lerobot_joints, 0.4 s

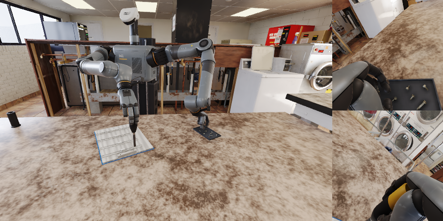R joints 80 8 -61 56 -125 58 -149, 594 235 945, 2 4 -100, 82 57 4, 26, tips 17 27 123, 26 70 124, 6 70 124, -14 42 56. L joints 73 101 -121 99 -96 72 3, 275 552 781, 13 23 -97, 96 -26 6, 1, tips 17 -34 107, 25 -59 109, 6 -44 75, -13 -40 67. Torso joints 632. Base. Camera 1150 526 1245, -90 -23 -38, -26 97 2
{"right_j1.pos": 80.4, "right_j2.pos": 8.1, "right_j3.pos": -61.3, "right_j4.pos": 56.3, "right_j5.pos": -124.8, "right_j6.pos": 58.3, "right_j7.pos": -149.3, "right_grip.pos": 27, "right_thumb_x.pos": 17.1, "right_thumb_y.pos": 27.0, "right_thumb_z.pos": 122.9, "right_index_x.pos": 25.6, "right_index_y.pos": 69.7, "right_index_z.pos": 124.3, "right_middle_x.pos": 5.6, "right_middle_y.pos": 69.9, "right_middle_z.pos": 123.5, "right_ring_x.pos": -13.5, "right_ring_y.pos": 42.4, "right_ring_z.pos": 56.4, "left_j1.pos": 73.5, "left_j2.pos": 100.6, "left_j3.pos": -121.5, "left_j4.pos": 98.6, "left_j5.pos": -96.4, "left_j6.pos": 72.0, "left_j7.pos": 3.5, "left_grip.pos": 2, "left_thumb_x.pos": 17.3, "left_thumb_y.pos": -33.5, "left_thumb_z.pos": 107.4, "left_index_x.pos": 25.1, "left_index_y.pos": -59.3, "left_index_z.pos": 109.0, "left_middle_x.pos": 5.6, "left_middle_y.pos": -43.7, "left_middle_z.pos": 75.0, "left_ring_x.pos": -13.1, "left_ring_y.pos": -40.4, "left_ring_z.pos": 66.5, "t1.pos": 631.6, "forward.pos": 0.0, "left.pos": 0.0, "turn_left.pos": 0.0}

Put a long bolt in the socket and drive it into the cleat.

{"right_j1.pos": 79.9, "right_j2.pos": 9.0, "right_j3.pos": -61.5, "right_j4.pos": 57.1, "right_j5.pos": -124.7, "right_j6.pos": 58.0, "right_j7.pos": -149.5, "right_grip.pos": 12, "right_thumb_x.pos": 21.3, "right_thumb_y.pos": 61.1, "right_thumb_z.pos": 108.8, "right_index_x.pos": 25.6, "right_index_y.pos": 53.6, "right_index_z.pos": 120.2, "right_middle_x.pos": 4.6, "right_middle_y.pos": 52.0, "right_middle_z.pos": 116.6, "right_ring_x.pos": -13.4, "right_ring_y.pos": 42.5, "right_ring_z.pos": 56.3, "left_j1.pos": 73.5, "left_j2.pos": 100.6, "left_j3.pos": -121.5, "left_j4.pos": 98.7, "left_j5.pos": -96.5, "left_j6.pos": 72.0, "left_j7.pos": 3.6, "left_grip.pos": 2, "left_thumb_x.pos": 17.3, "left_thumb_y.pos": -33.9, "left_thumb_z.pos": 107.8, "left_index_x.pos": 25.4, "left_index_y.pos": -59.6, "left_index_z.pos": 109.3, "left_middle_x.pos": 5.6, "left_middle_y.pos": -43.7, "left_middle_z.pos": 75.1, "left_ring_x.pos": -13.3, "left_ring_y.pos": -40.3, "left_ring_z.pos": 66.0, "t1.pos": 631.7, "forward.pos": 0.0, "left.pos": 0.0, "turn_left.pos": 0.0}
